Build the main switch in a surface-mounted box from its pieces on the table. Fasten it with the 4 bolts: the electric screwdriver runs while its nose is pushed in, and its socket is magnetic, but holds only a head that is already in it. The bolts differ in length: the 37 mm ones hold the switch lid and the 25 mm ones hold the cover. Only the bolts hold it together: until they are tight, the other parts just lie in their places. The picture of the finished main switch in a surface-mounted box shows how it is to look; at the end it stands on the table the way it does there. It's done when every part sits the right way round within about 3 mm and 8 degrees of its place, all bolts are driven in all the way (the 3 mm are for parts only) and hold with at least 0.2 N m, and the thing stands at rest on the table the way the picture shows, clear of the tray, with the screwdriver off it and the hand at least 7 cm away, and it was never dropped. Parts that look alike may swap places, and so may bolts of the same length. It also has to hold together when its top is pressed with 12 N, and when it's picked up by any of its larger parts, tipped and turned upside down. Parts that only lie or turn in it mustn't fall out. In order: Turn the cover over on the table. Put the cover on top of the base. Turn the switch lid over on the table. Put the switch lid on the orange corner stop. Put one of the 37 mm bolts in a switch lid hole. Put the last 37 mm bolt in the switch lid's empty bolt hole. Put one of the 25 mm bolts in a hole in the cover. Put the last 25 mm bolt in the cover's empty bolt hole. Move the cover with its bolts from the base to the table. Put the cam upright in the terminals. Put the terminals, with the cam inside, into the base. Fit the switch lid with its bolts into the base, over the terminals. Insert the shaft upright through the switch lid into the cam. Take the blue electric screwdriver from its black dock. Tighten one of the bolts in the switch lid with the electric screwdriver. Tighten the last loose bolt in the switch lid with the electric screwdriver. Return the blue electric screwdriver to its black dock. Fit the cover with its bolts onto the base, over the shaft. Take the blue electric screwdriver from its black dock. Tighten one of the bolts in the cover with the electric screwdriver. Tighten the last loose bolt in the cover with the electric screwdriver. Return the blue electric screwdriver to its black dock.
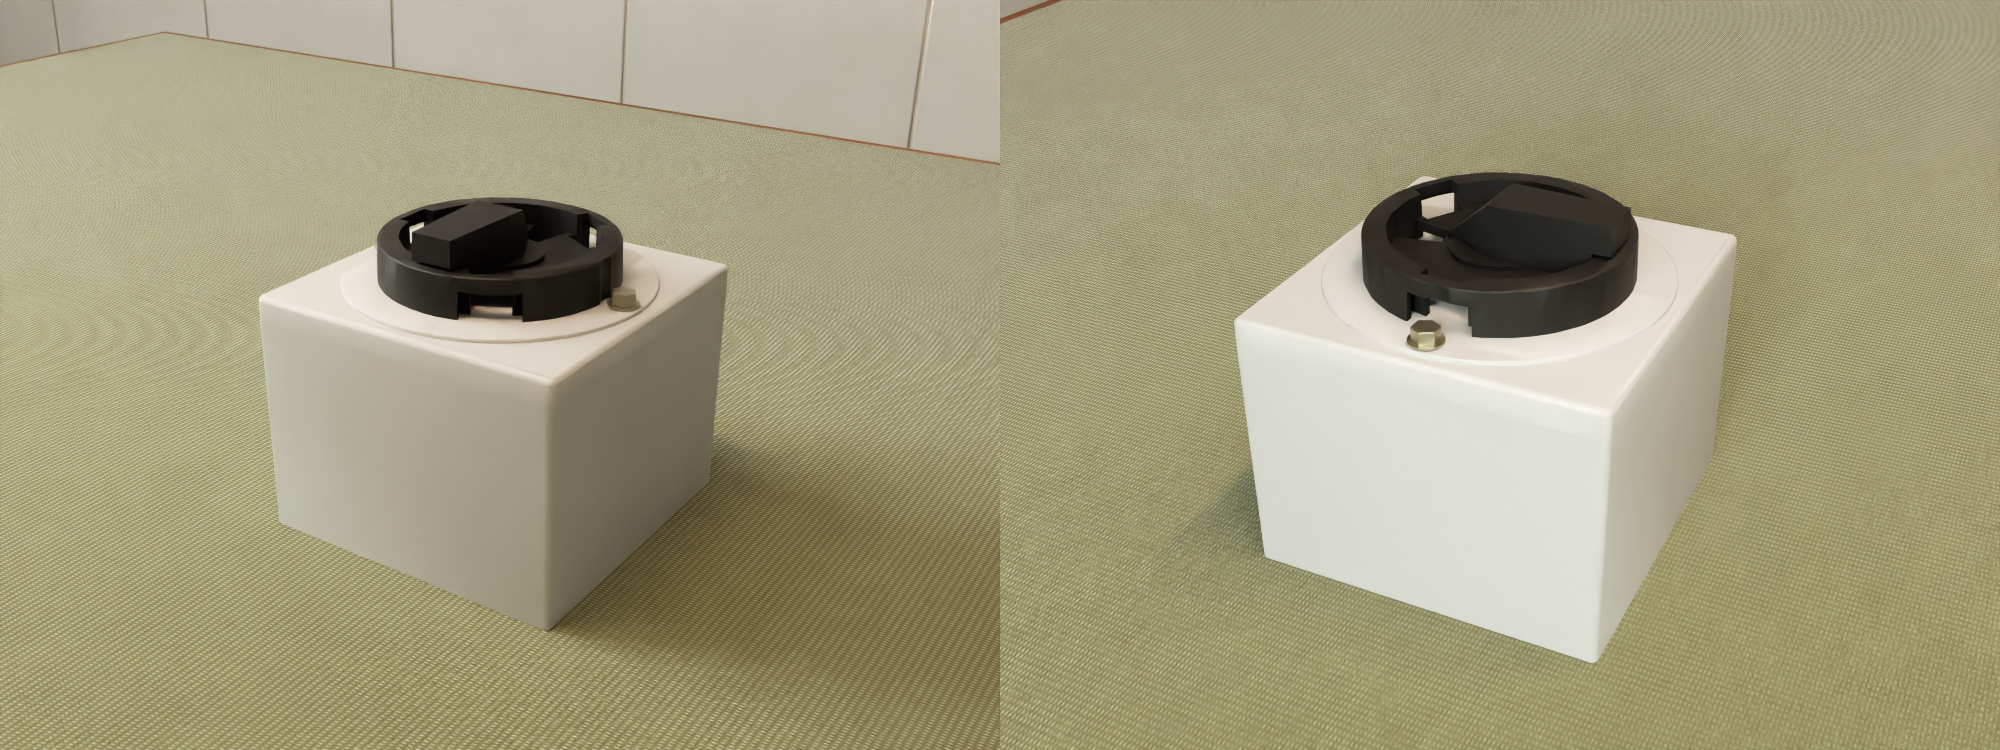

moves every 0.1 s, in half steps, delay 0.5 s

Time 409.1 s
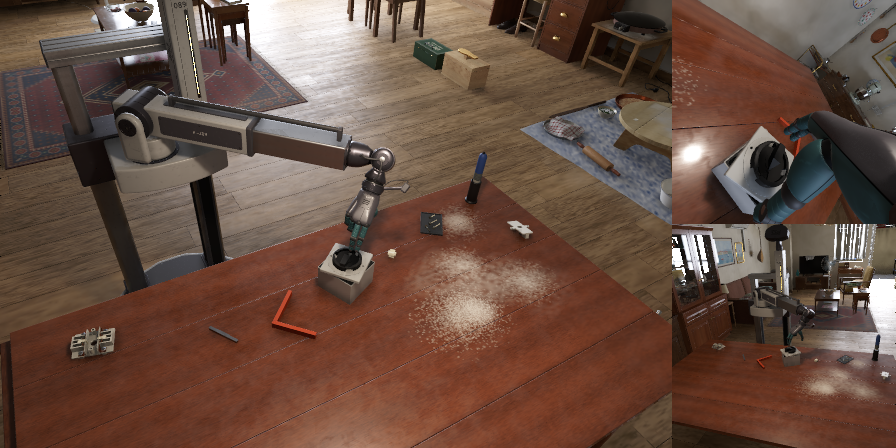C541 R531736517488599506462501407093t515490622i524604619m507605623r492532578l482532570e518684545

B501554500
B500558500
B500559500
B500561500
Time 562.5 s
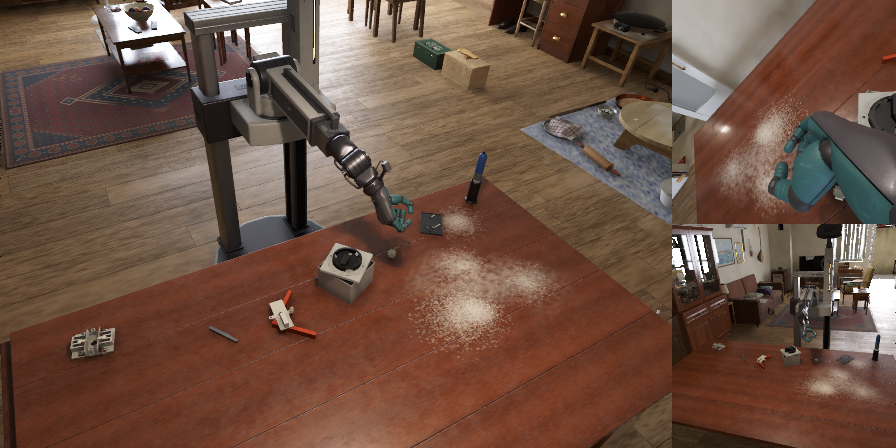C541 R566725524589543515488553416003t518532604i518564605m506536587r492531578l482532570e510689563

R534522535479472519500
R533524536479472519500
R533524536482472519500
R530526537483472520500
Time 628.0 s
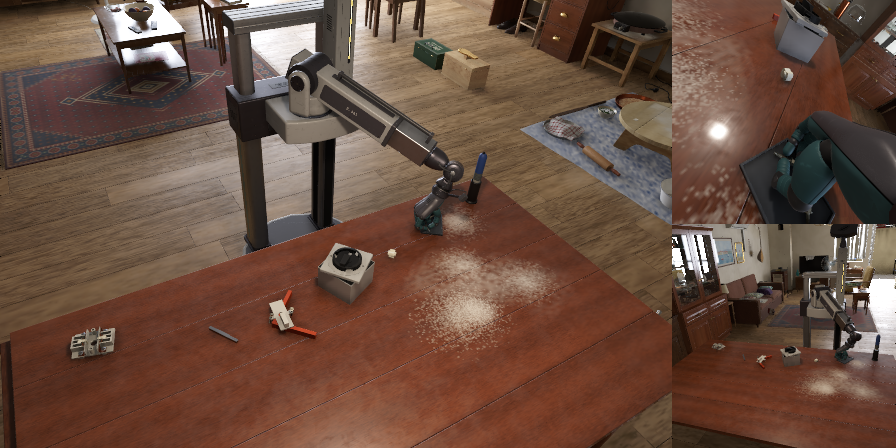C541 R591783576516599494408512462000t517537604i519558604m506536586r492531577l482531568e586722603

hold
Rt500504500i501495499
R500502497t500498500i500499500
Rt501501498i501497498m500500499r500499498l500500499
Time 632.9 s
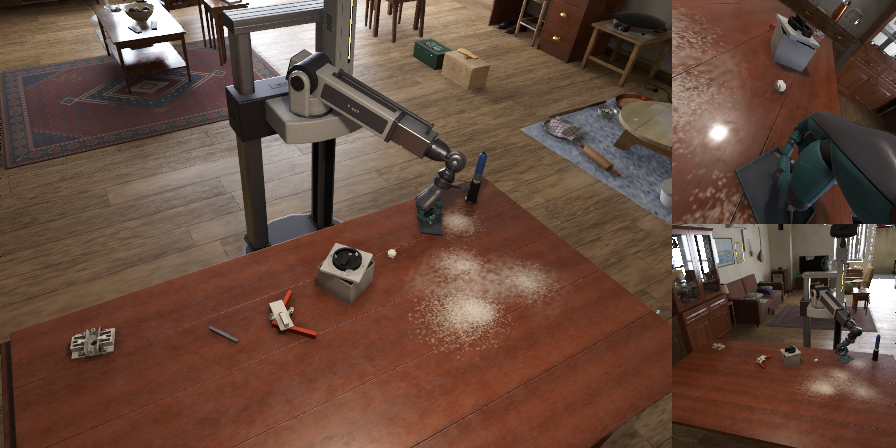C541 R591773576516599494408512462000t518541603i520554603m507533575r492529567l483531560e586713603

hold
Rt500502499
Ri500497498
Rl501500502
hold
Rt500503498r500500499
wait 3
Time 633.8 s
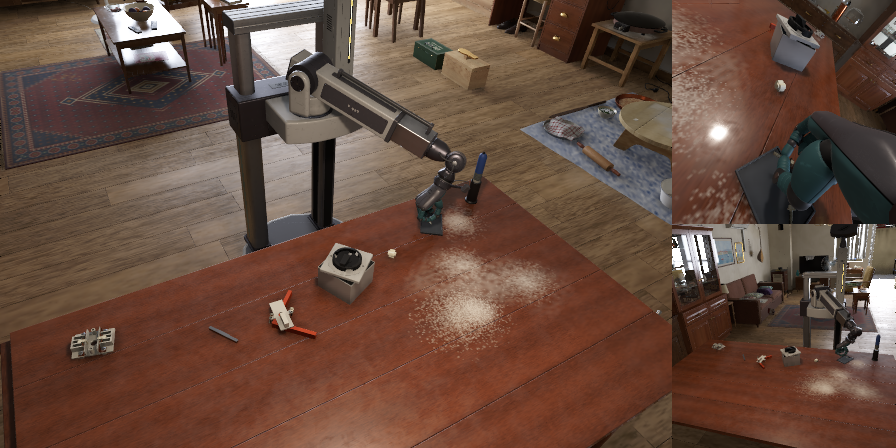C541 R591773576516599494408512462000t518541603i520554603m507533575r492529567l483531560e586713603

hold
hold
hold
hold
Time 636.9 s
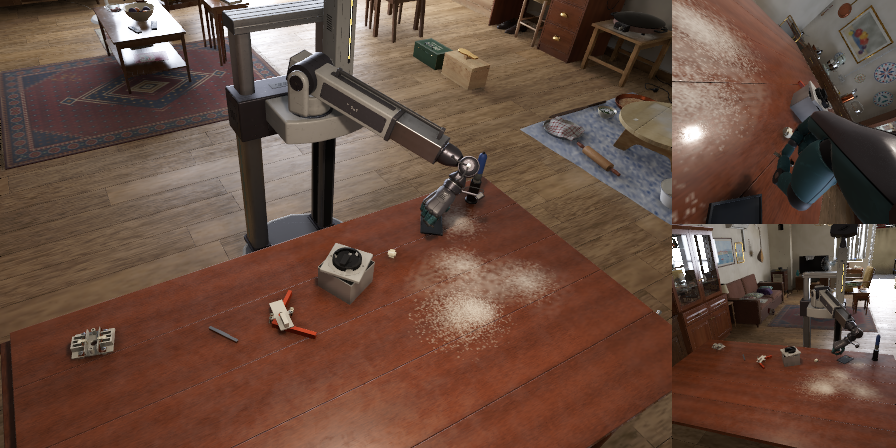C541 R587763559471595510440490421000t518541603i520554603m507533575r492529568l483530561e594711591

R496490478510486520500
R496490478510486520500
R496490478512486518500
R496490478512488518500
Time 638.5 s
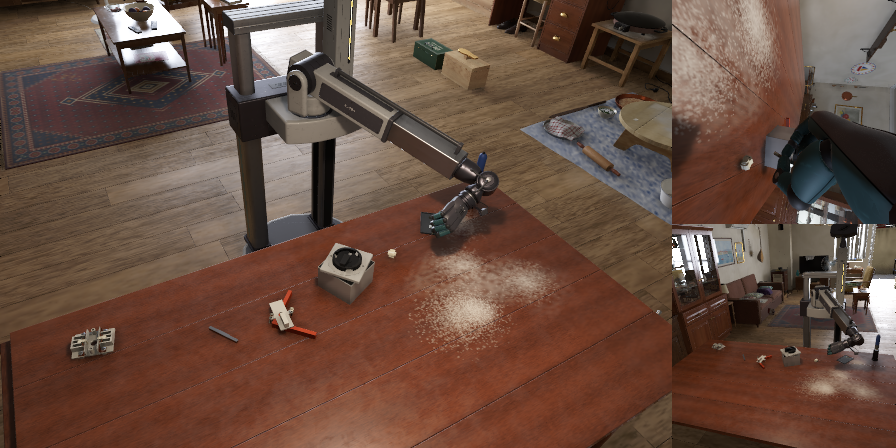C541 R583752541420558518478500402000t518541603i520554603m507533575r492529568l483530561e606714574

R494492478516494519500
R495492476516494519500
R496492478518494520500
R495490479518496520500
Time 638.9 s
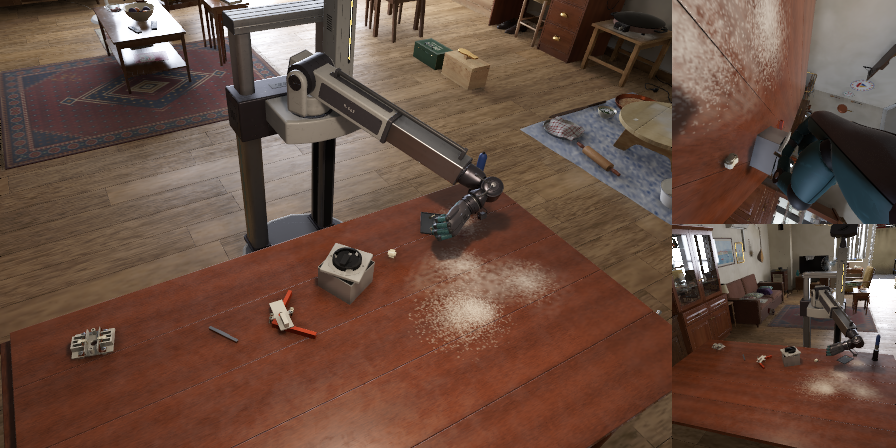C541 R582750537412543519483508402000t518541603i520554603m507533575r492529568l483530561e609716569

R494490478518496520500
R492492477518496520500
R481492472514496518500
R466494465511498515500
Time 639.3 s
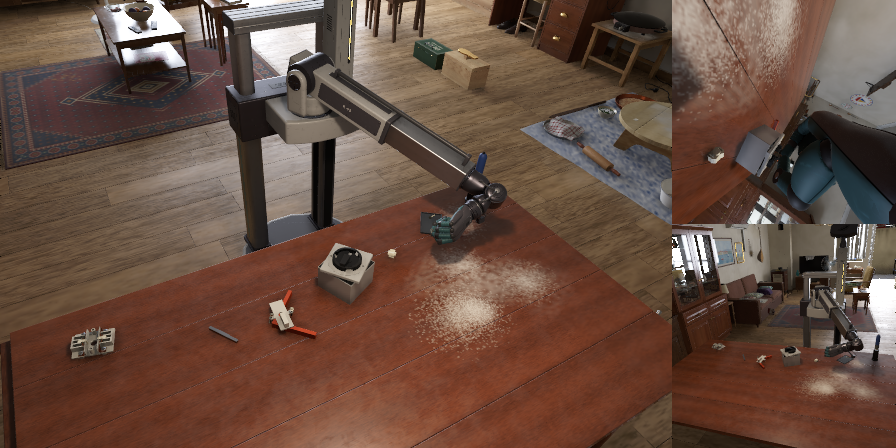C541 R581747533406528519485518403000t518541603i520554603m507533575r492529568l483530561e611718564

R449496461507498510500
R439498458
R434498458502500501500
R433498459
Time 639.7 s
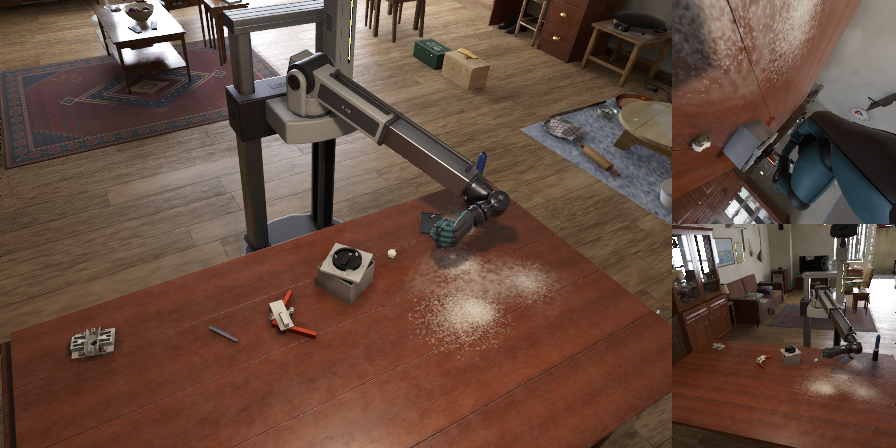C541 R579745528403514519485526405000t518541603i520554603m507533575r492529568l483530561e612721559

R433500459
R433500459
R433500459
R434500458
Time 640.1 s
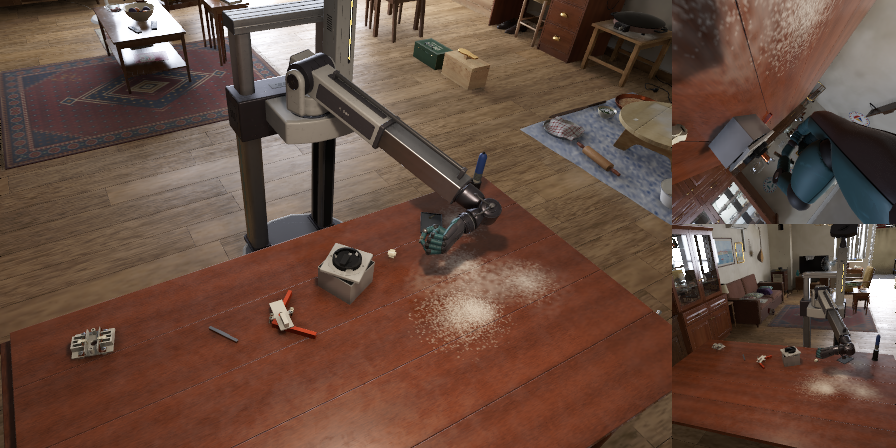C541 R567744520402508520483528406000t518541603i520554603m507533575r492529568l483530561e602722551

R432500458
R432500458
R443500466
R460500476
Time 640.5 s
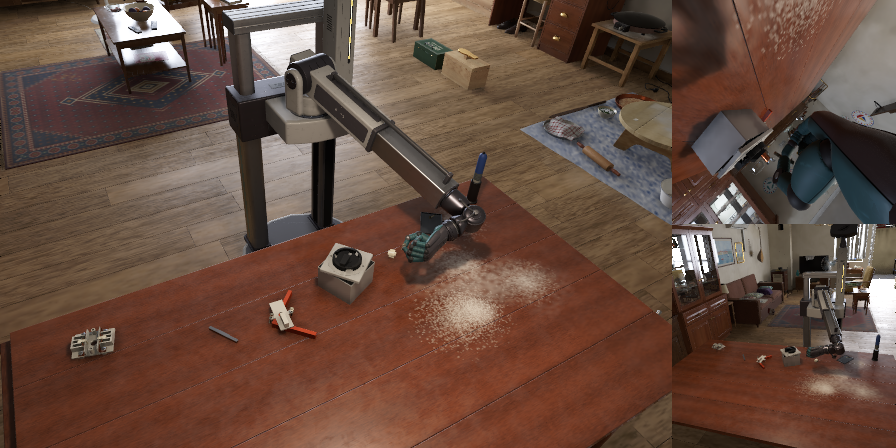C541 R552744510402508520483529406000t518541603i520554603m507533575r492529568l483530561e590722544

R476500485t500502499
hold
hold
hold
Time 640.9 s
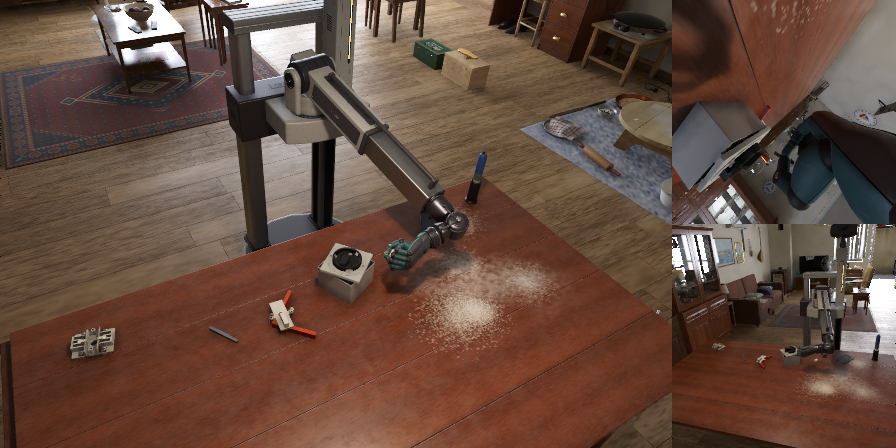C541 R539744503402508520483529406000t518541603i520554603m507533575r492529568l483530561e578722537

hold
hold
hold
hold
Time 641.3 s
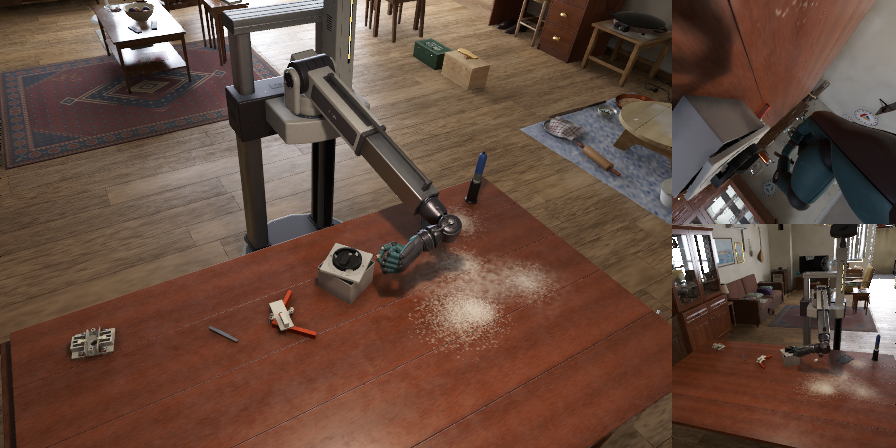C541 R537744501402508519484528406000t518541603i520554603m507533575r492529568l483530561e576722536

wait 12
R496502499501500498500
R486508502504500498500
R475514504507500497500
R463518507510498497500
R460520508510498497500
R469524505507498497500
R482522502504500498500
R493520500
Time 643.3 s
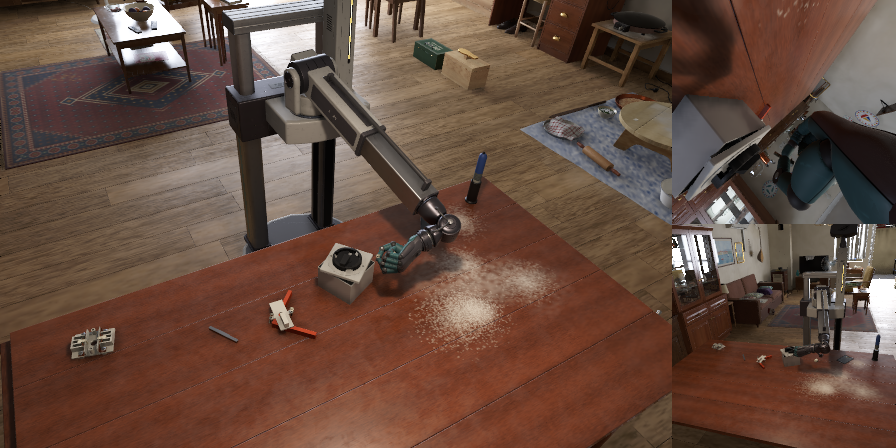C541 R535745502402509520484530406000t518541603i520554603m507533575r492529568l483530561e573722536

R497514500
R498508499
hold
hold
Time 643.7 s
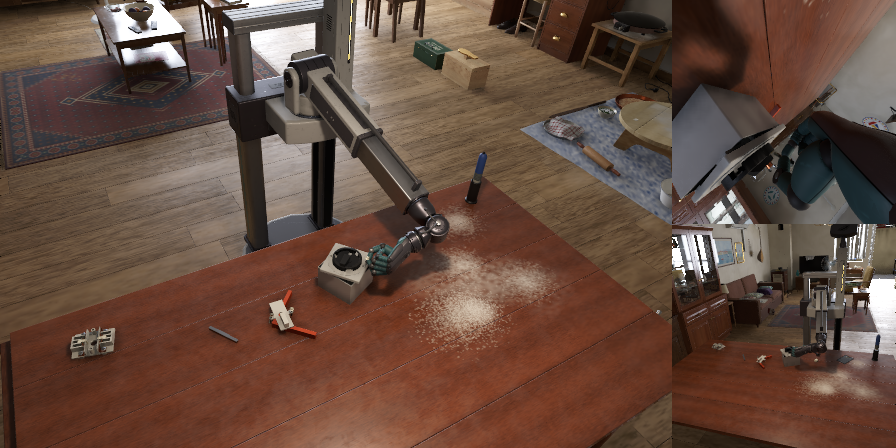C541 R529750503402509519486536408000t518541603i520554603m507533575r492529568l483530561e567725537

hold
hold
hold
hold
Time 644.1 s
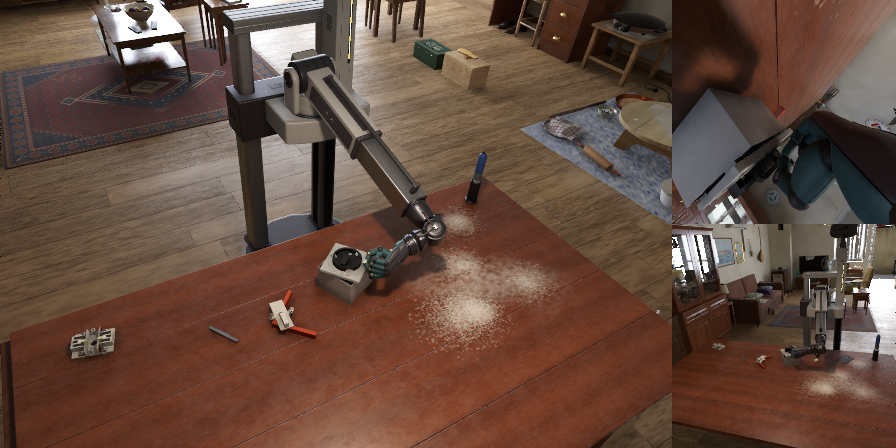C541 R528752503402509519485536408000t518541603i520554603m507533575r492529568l483530561e567726537

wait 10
R498502499502500501500
R498504499
R498504499502500501500
hold
R498502499
hold
R500502497
hold
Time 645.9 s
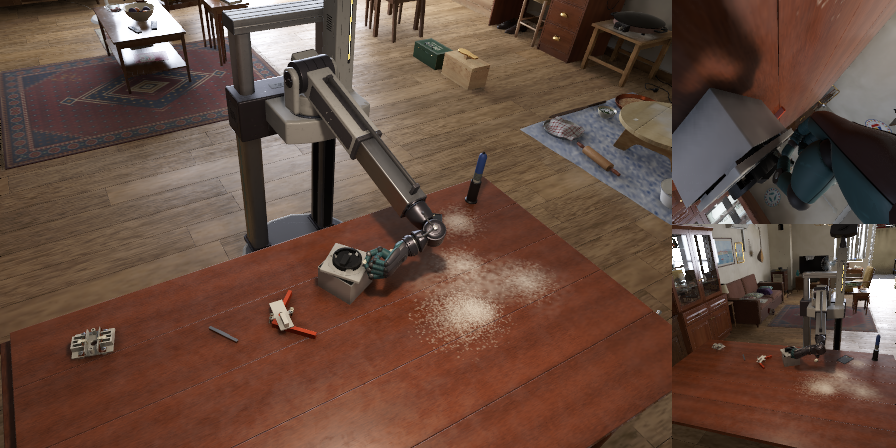C541 R528753503402509519485537408000t518541603i520554603m507533575r492529568l483530561e567727537

hold
R500500497
hold
R501500498
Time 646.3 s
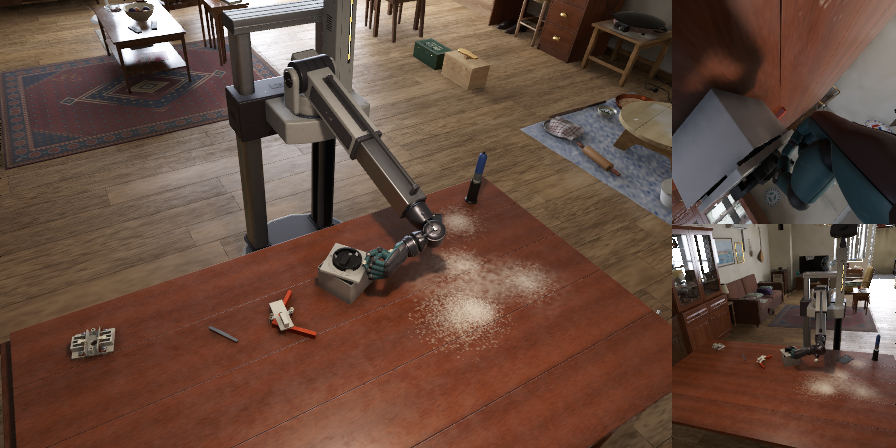C541 R528753503402508519485537408000t518541603i520554603m507533575r492529568l483530561e567727537

hold
R498502499498500499500
R498502499494500495500
R497502500489500495500
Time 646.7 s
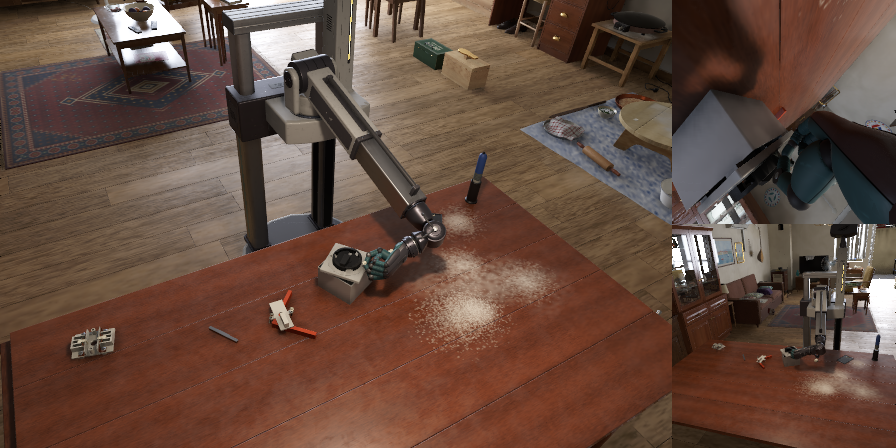C541 R528753503402508519485537408000t518541603i520553603m507533575r492529568l483530561e567727537

R499500502491500496500
hold
hold
R500500497
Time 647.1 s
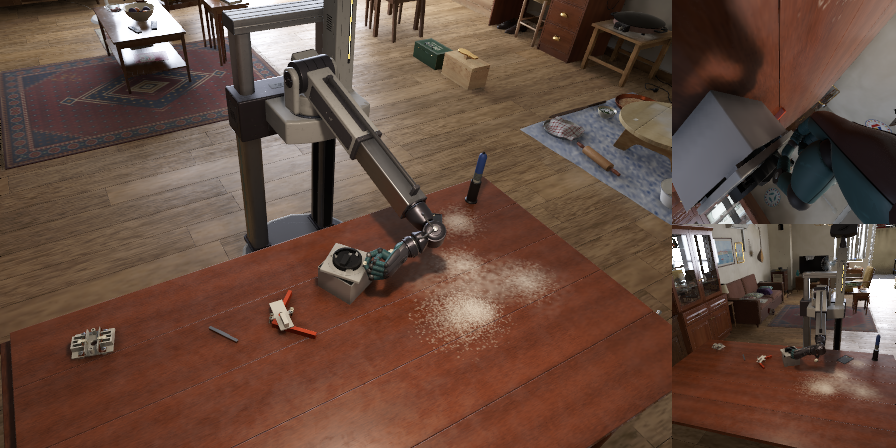C541 R528754503402510519485535408000t518541603i520553603m507533575r492529568l483530561e567727537

hold
hold
hold
hold
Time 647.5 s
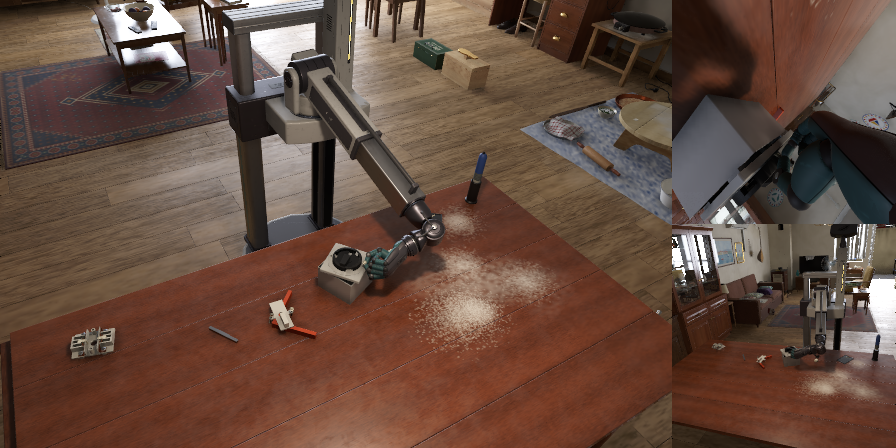C541 R528754503403513519486532406000t518541603i520553603m507533575r492529568l483530561e566727538

hold
hold
hold
hold
R498500499496500499500
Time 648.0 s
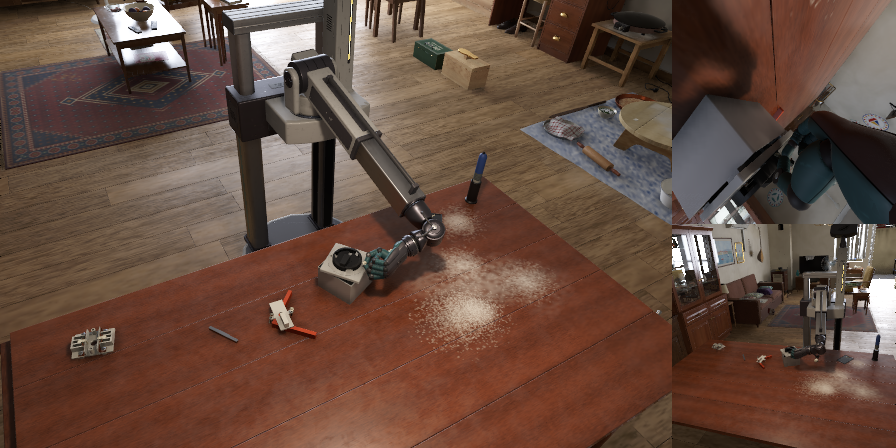C541 R528754503403513519486532406000t518541603i520553603m507533575r492529568l483530561e566727538

R497500500487500498500
R498500503479500495500
R498500503480500493500
R499500502480500493500
R497500500483500493500
R497500500483500493500
R497502500483500493500
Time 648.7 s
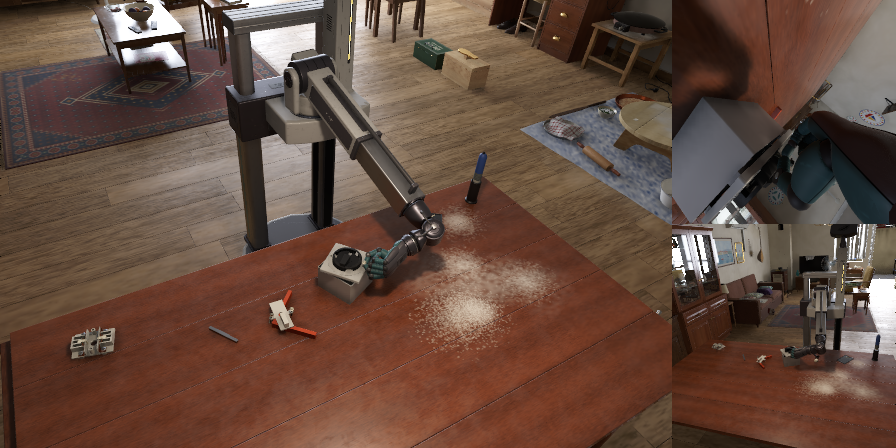C541 R528754504403516518487524404000t518541603i520553603m507533575r492529568l483530561e566727540

R499504502485500494500
hold
R498504499
hold
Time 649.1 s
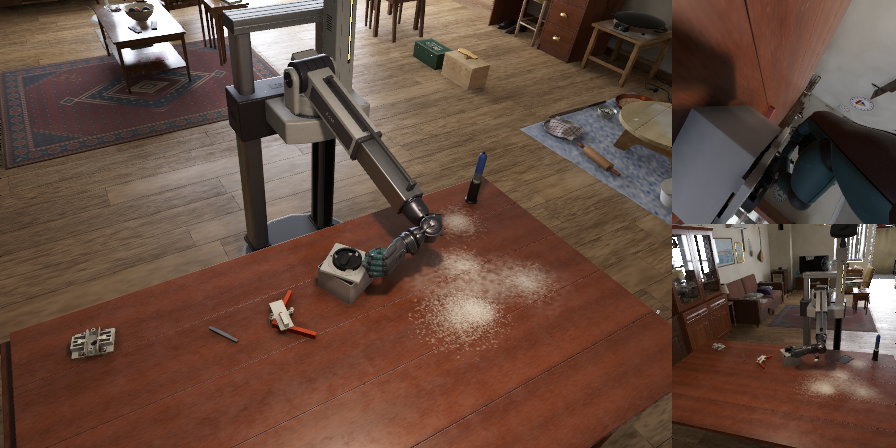C541 R527754504404524515488510401000t518541603i520553603m507533575r492529568l483530561e564727543

hold
R500502500
hold
hold
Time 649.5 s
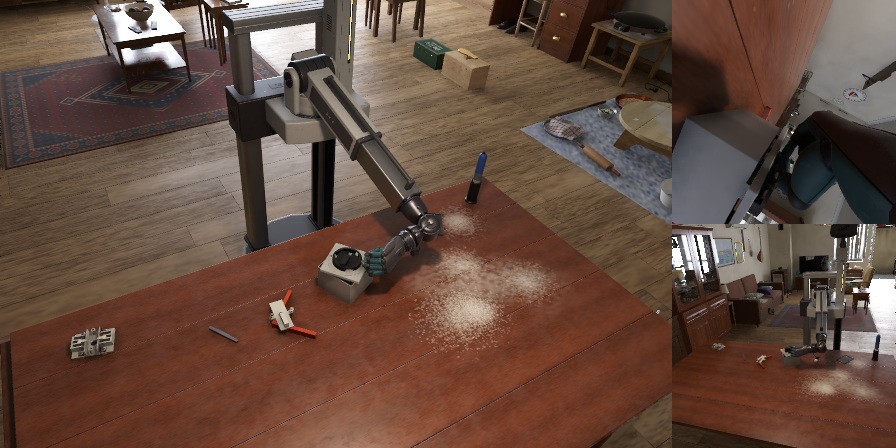C541 R527755504405527513488506401000t518541603i520553603m507533575r492529568l483530561e564728544

hold
hold
Rt500501499r500500499l500500501
Rt500501500i500499500r500500499l500500501
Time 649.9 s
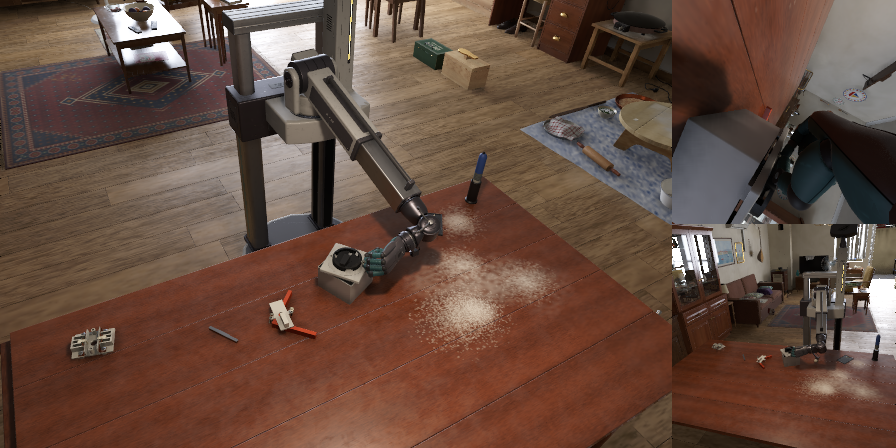C541 R527755504405527513488506401000t518541603i520553603m507533575r492529568l483530561e564728544

Rt500499500i500501500r499500500l501500500
Rr499500500l501500500
Rt500498500i500502500r500500499
Rt500497500i499504501m500500502r500500502l500500502
Rt500493502i499507502m500501503r500500504l500501506
Rt500490501i499509502m499502505r499501507l500501505
Rt500492499i499509501m499503505r499502506
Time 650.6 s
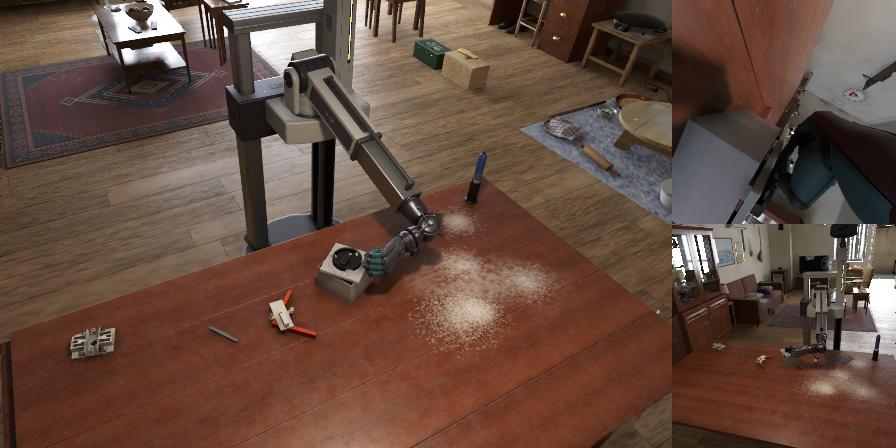C541 R527755504405527513488506401000t518541603i520554603m507533575r492529568l483530561e564728544

Rt500494499m499501503r500502504l500501502
Rt499498500m500501503r500501503l500501502
Rt500499501l500501505
Rm500501502
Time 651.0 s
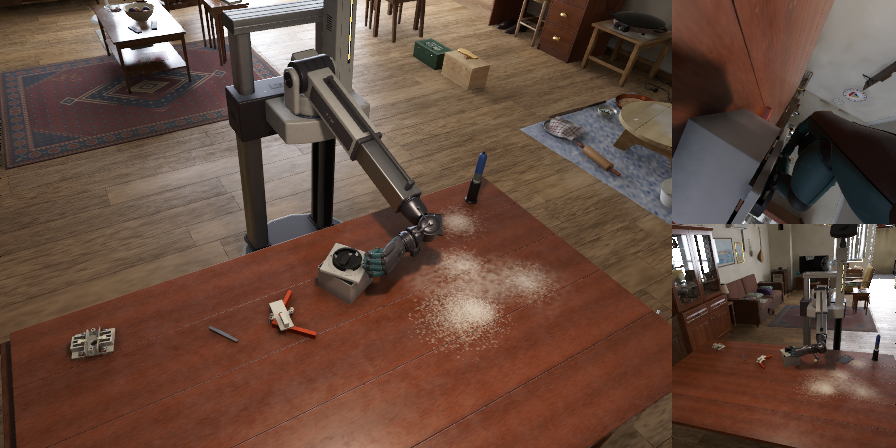C541 R527755504405527513488506401000t518536604i519559604m507534578r492529571l482531564e564728544

Rm500500502
Rm500500502
hold
Rm500500502
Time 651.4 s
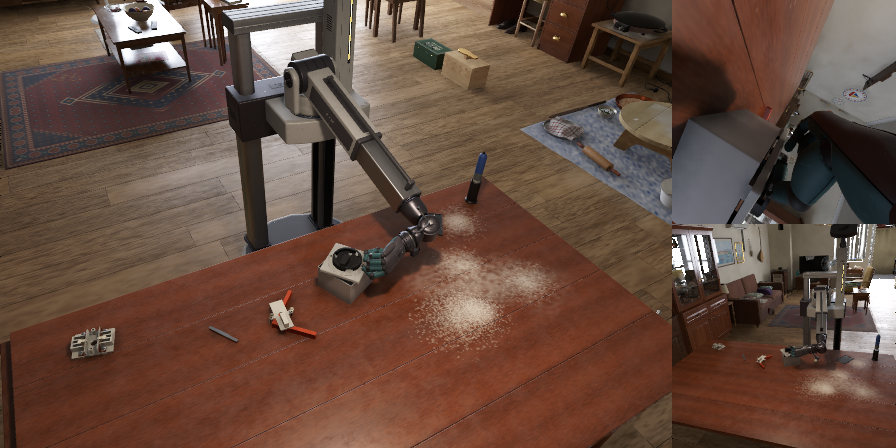C541 R527755504405527513488506401007t517529604i518566605m507536582r491531577l482532567e564728544

hold
Rm500500502
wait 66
R501496498
R507490497
R515478496
R524460495
R526444494
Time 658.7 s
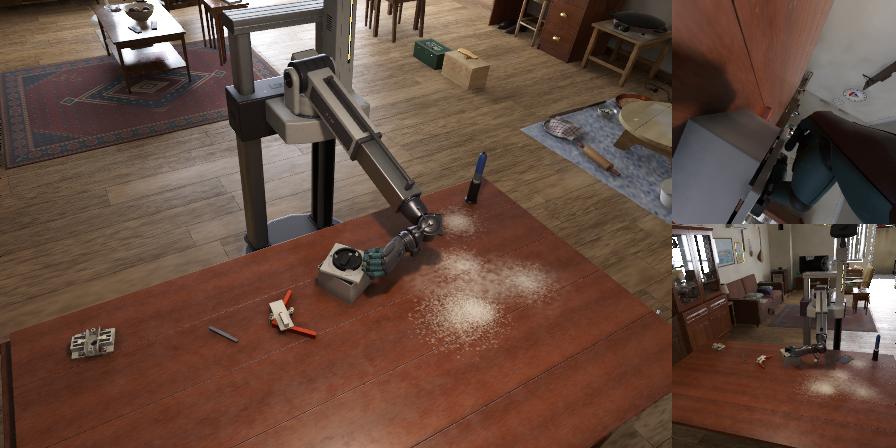C541 R527755504405527513488506401007t518529604i518567605m507536587r491531578l482532570e564728544

R521434495
R512434497
R504452498
R501472498
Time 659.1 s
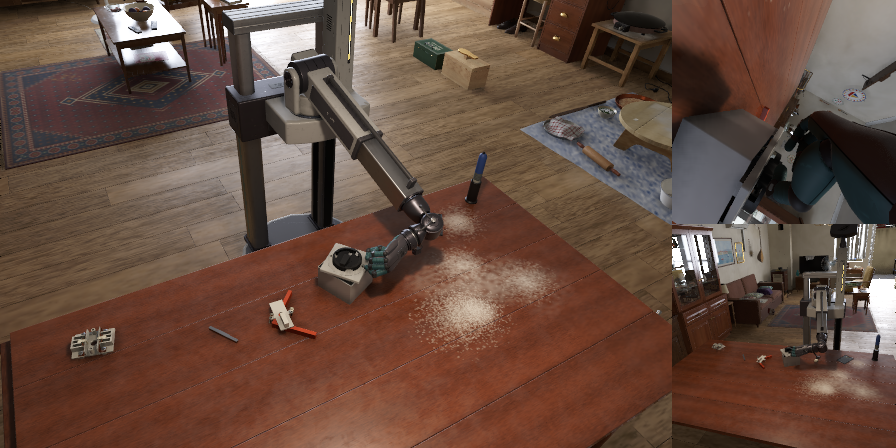C541 R530750504405527513488506401007t518529604i518567605m507536587r491531578l482532570e566724544

R500488497
hold
R498500499
hold
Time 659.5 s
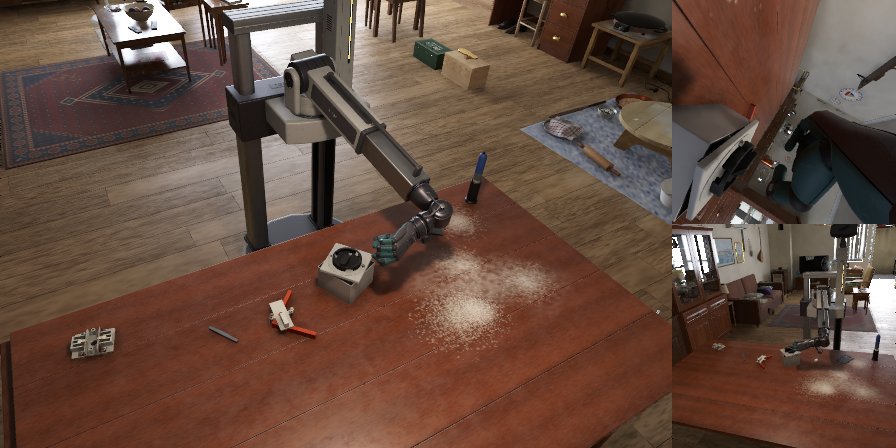C541 R534737504405527513488506401007t518529604i518567605m507536587r491531578l482532570e569713543

hold
B498498500
B492491500
B483481500
B474472500
B467465500
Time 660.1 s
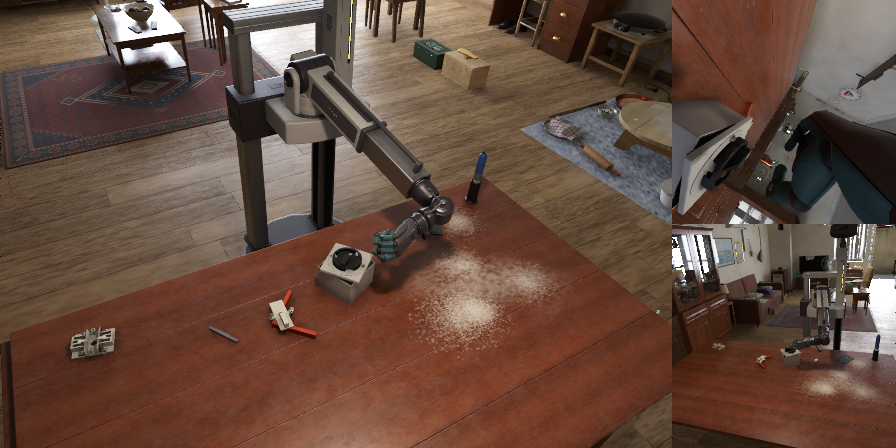C541 R534736503405527513488506401007t518529604i518567605m507536587r491531578l482532570e569712543

B465463500
B467464499
B473470499
B482479500
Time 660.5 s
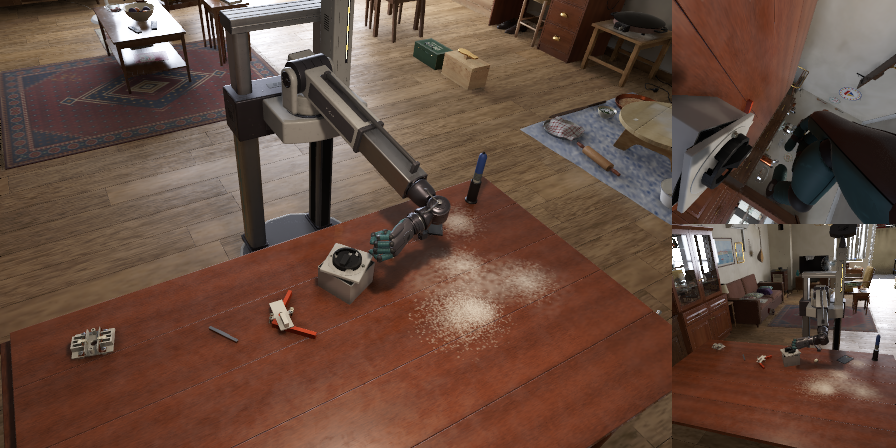C541 R527737505405527513488506401007t518529604i518567605m507536587r491531578l482532570e559712546

B491491500
hold
hold
hold
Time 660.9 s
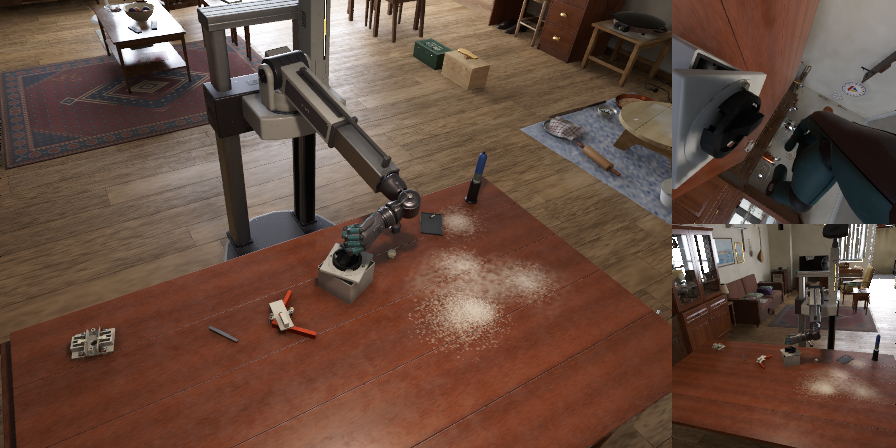C541 R504736511405527514488506401007t518529604i518567605m507536587r491531578l482532570e540712550

hold
hold
hold
hold
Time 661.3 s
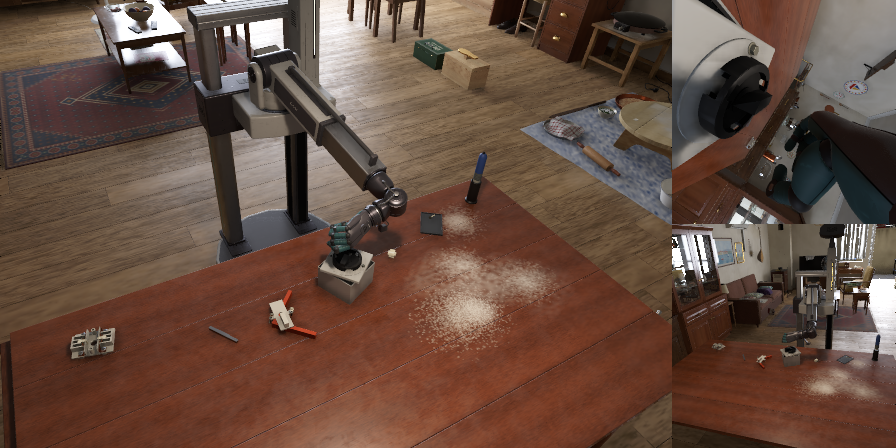C541 R502736511405527514488506401007t518529604i518567605m507536587r491531578l482532570e537712551

hold
hold
hold
hold
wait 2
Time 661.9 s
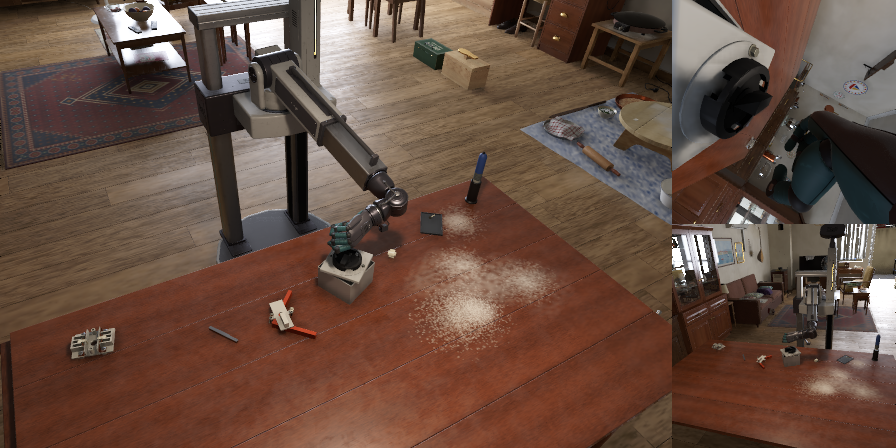C541 R502736511405527514488506401007t518529604i518567605m507536587r491531578l482532570e537712551

R502500501
R510504507501498496500
R522508518500494490500
R541512535501490481500
R558516549502486474500
R568518559503482468500
R573522563503482465500t500502500i500498500
R576524562506482465500t500502499
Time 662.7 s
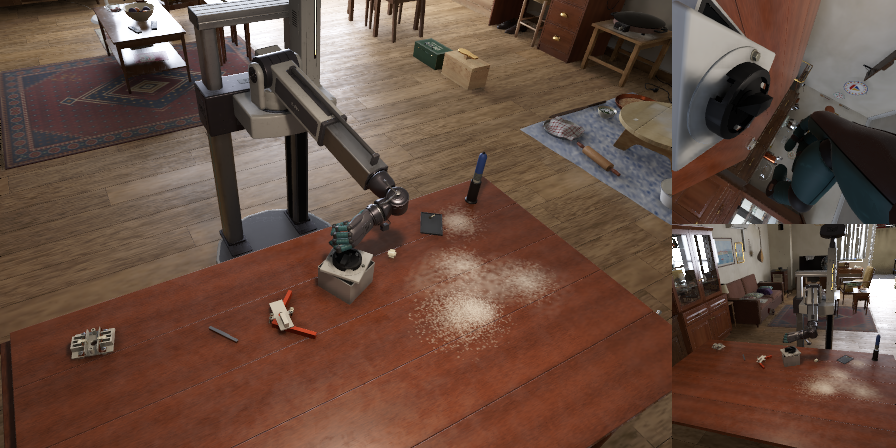C541 R505738514406531511491506401007t518529604i518567605m507536587r491531578l482532570e538711554

R576524562506482465500t500507497i501494497m500499497r500500497l500500499
R576524562507482466500t501511495i502489494m500498496r500499496l501499496
R574524561509482464500t501512495i502489494m500498496r500499496
R574522561510480465500t500508498i501493497m500498496r500499496l502500496
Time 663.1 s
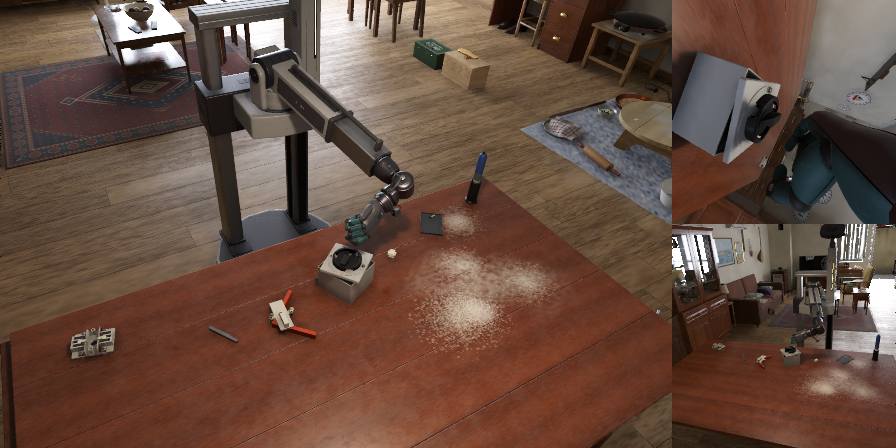C541 R520743526414552500505509401006t518529604i518566605m507536587r491531578l482532570e542706569

R574522561510480465500t499493504i498507505m500501503r500501503l500501502
R574524561513482465500m500501503r500501503l499501505
R574524561515482466500
R575524559515482466500m500501502
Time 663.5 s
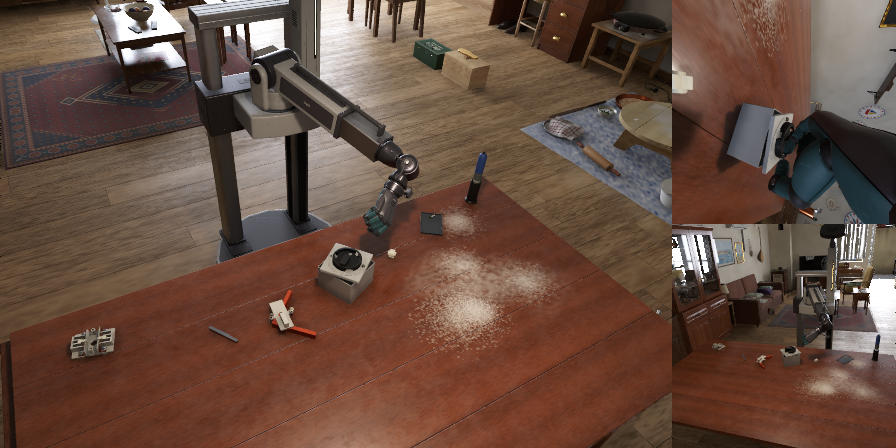C541 R537748540430571493521511403000t519541599i520555599m507534583r491530575l483531566e545703583

R574524561516480467500i500501500m500501502
R573524560518482468500
R573526560518482468500
R573526560518480468500
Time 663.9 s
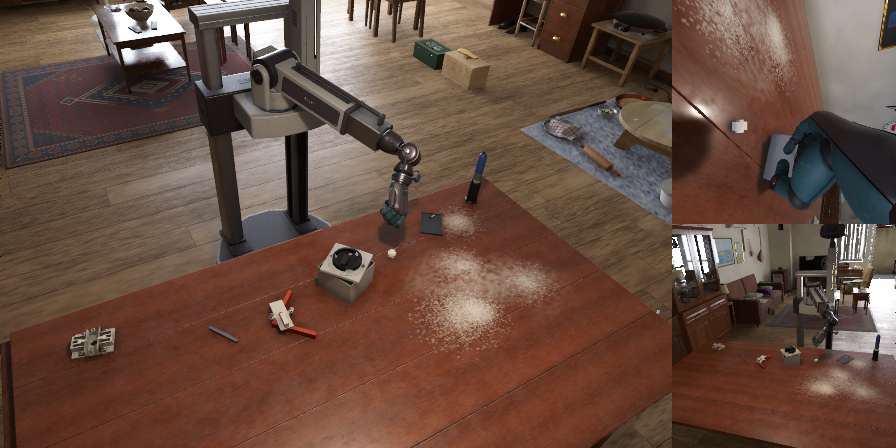C541 R551753551447584491535512407000t518533604i518562605m507535585r491531578l482532569e545701595

R574524561521480468500
R574524558522482469500
R575526557521482471500
R569524552522482474500
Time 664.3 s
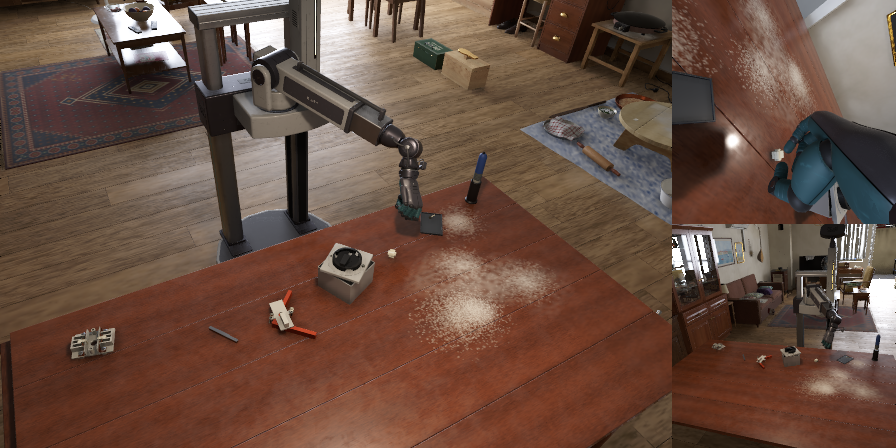C541 R568758565467594495550513414002t518532604i518563605m507536587r491531578l482532570e547701602

R562522547520484475500
R545516533516488482500
R528510520509492487500
R511504508
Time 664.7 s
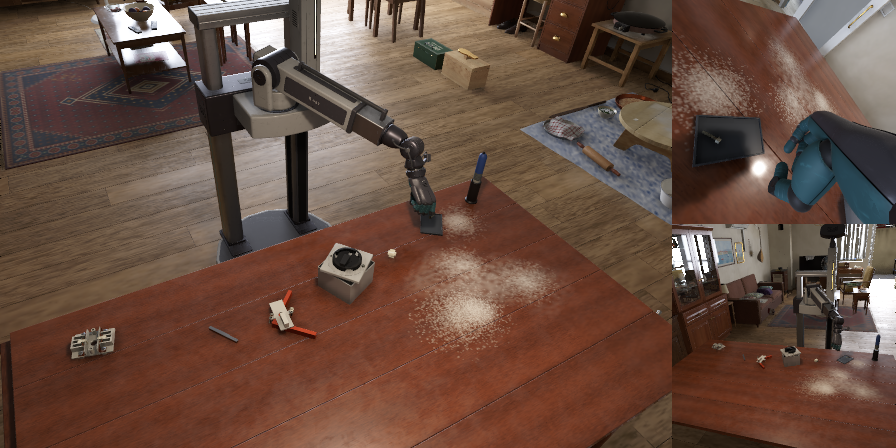C541 R584764578487599506564513424002t518532604i518563605m507536587r491531578l482532570e549705606

hold
hold
R500502497
hold
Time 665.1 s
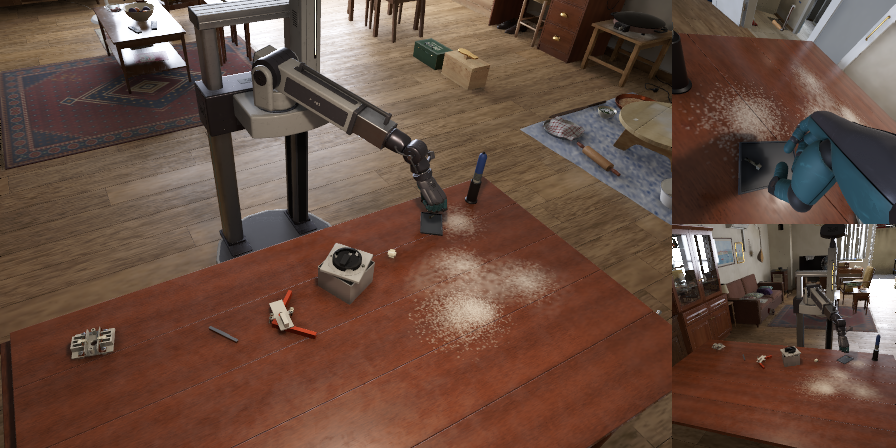C541 R594767587498599516572512432002t518532604i518563605m507536587r491531578l482532570e551708607

hold
hold
hold
hold
hold
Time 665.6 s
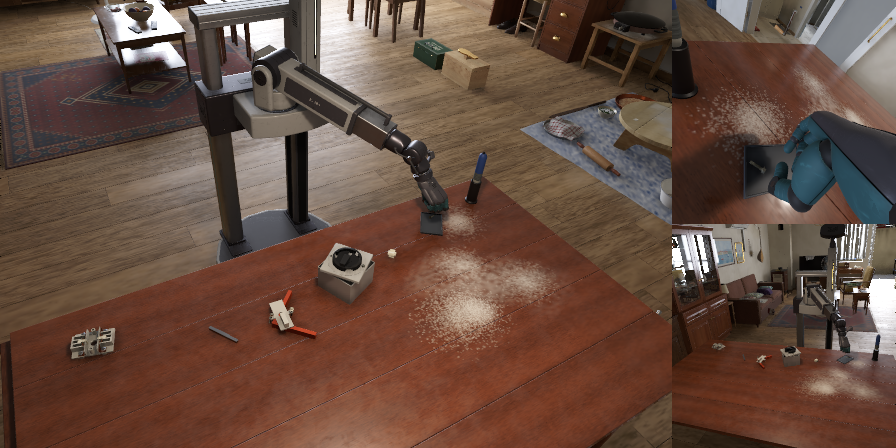C541 R595768587500599516572512432002t518532604i518563605m507536587r491531578l482532570e551709607

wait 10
R500504500
R502512504503502500500
R503526510503504500500
R505540516500506500500
R504544518500508500500
R502542514
R503532507500504500500t500501500i500499500
R502524501t500503498i500496498m500500498r500499498l501500499
